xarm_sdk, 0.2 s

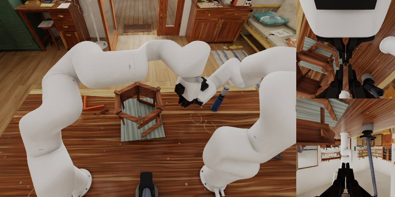R 352 -214 238, -48 82 -31, -87 -50 0, 2. L 334 -183 278, -1 0 -100, -87 -50 0, 11. Camera -83 -3 804, 64 -2 -77, -4 -100 0
right.set_servo_cartesian([352.3, -214.2, 238.1, 179.6, 72.0, -60.4])
right.set_gripper_position(18)
left.set_servo_cartesian([334.5, -183.2, 278.5, 179.8, 0.2, -60.0])
left.set_gripper_position(108)

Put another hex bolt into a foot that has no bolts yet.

right.set_gripper_position(0)
left.set_servo_cartesian([334.9, -183.2, 274.3, 179.8, 0.1, -60.0])
